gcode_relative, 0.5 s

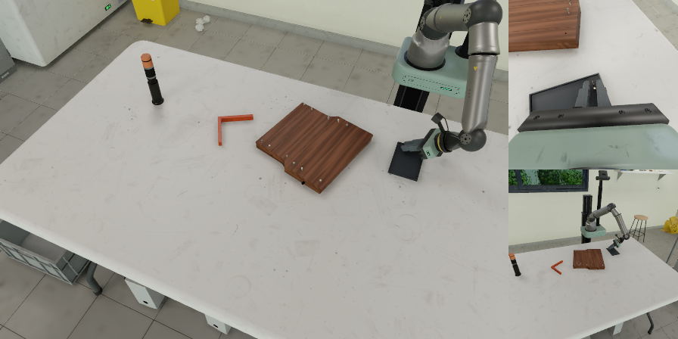R 547 38 778, -18 -74 -65, -97 24 0, 12. Base. Camera 1635 2 1849, -56 -29 -77, -42 91 -3

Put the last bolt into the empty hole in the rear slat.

G91 G1 X0.1 Y-0.1 Z2.8 A-0.3 B0.5 C0.0 S0.0
